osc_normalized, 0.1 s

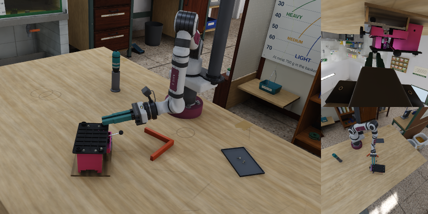R 440 31 116, 85 -49 -21, 50 87 0, 10. Camera 973 785 699, -63 -60 -49, -72 68 9

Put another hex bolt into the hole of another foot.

[0.000, 0.000, 0.000, 0.000, 0.000, 0.000, 0.75]
